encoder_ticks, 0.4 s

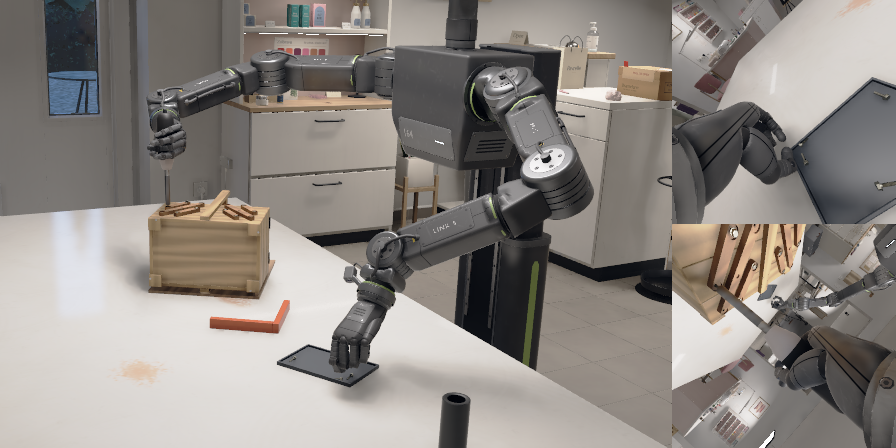R joints 89 53 -105 67 -3 59 -9, 636 -224 289, 78 59 -21, -63 76 -16, 0, tips 13 39 102, 17 47 104, 5 28 97, -11 39 103, -24 39 91. L joints 53 65 -89 102 23 -56 92, 493 354 25, 0 0 -100, -90 -44 0, 3, tips 14 -28 90, 15 -51 92, 6 -36 62, -9 -34 56, -18 -33 50. Torso joints 742. Base. Camera 1152 1484 622, -47 -84 -26, -88 48 4
3059,2649,850,2815,2010,2718,1943,0,13,39,102,17,47,104,5,28,97,-11,39,103,-24,39,91,2647,2787,1040,3210,2311,1413,3094,3,14,-28,90,15,-51,92,6,-36,62,-9,-34,56,-18,-33,50,742,0,0,2048

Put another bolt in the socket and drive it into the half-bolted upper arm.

3062,2648,850,2813,2009,2719,1947,0,12,50,98,17,38,101,5,27,97,-11,39,103,-23,38,90,2647,2788,1040,3211,2310,1413,3095,3,14,-29,90,15,-51,92,5,-37,62,-9,-34,56,-18,-33,49,742,0,0,2048
